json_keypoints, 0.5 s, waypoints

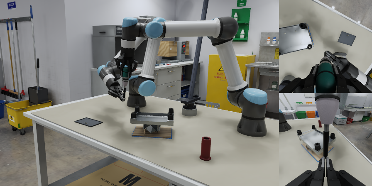R 429 -213 160, 23 85 -47, 96 -27 -1, 2. L 448 -161 311, -8 -19 -98, 35 -92 15, 35. Camera 1437 778 503, -74 -63 -22, -65 76 0
{"right": {"points": [400.8, -315.2, 216.1, 418.2, -210.2, 159.6, 439.1, -216.0, 159.4]}, "left": {"points": [457.7, -139.0, 428.7, 458.2, -186.9, 315.2, 438.8, -136.0, 307.0]}}

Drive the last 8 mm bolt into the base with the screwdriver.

{"right": {"points": [400.8, -315.4, 216.6, 419.1, -210.6, 160.2, 438.4, -215.9, 160.2]}, "left": {"points": [456.6, -139.6, 426.4, 458.8, -181.5, 311.7, 437.0, -142.3, 305.9]}}
